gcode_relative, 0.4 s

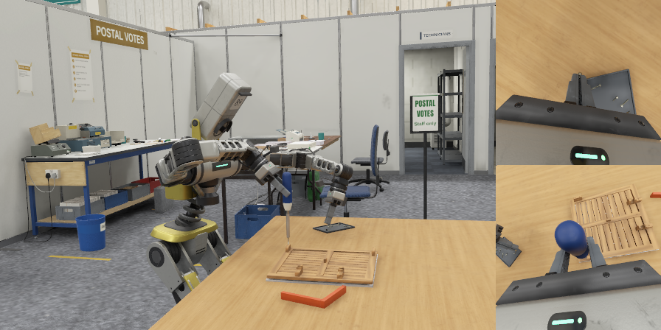R 433 -56 224, 67 22 -71, 32 -95 0, 33. L 431 262 54, -18 -35 -92, -61 78 -17, 2. Base. Camera 1326 -1593 529, -56 82 -12, 83 56 -4

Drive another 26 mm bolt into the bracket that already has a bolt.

T1 G91 G1 X0.1 Y0.5 Z-2.0 A0.0 B0.0 C0.0 S23.5
T2 G91 G1 X11.2 Y-43.6 Z8.8 A-11.2 B8.2 C7.5 S4.9
